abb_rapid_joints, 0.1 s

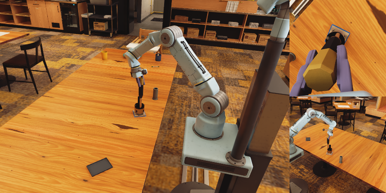R joints 27 42 -2 87 -24 86 -25, 504 -234 253, -33 17 -93, 48 88 -1, 30. Torso joints 576. Base. Camera 218 992 881, 17 -85 -49, -97 -22 4
MoveAbsJ [26.6,41.6,-1.7,87.5,-24.2,86.1,-25.1], vmax, fine, tool0;
g_MoveTo 29.7;
Set_torso [575.7];
Set_base [0.0,0.0,0.0];

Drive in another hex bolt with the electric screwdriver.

MoveAbsJ [24.8,42.0,-4.7,87.7,-21.9,85.6,-27.0], vmax, fine, tool0;
g_MoveTo 20.3;
Set_base [0.0,0.1,0.0];
